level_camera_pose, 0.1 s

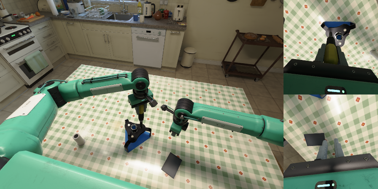R 178 626 316, -1 100 -1, 50 1 87, 19. L -4 524 385, 1 100 -2, -90 0 -43, 29. Head 14 46. Camera 799, 0 72 69, 100 0 0
R544657329499600499550501587019 L499631346501600498410500457029 E500500

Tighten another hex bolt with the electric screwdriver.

L499632346501600499410500457000
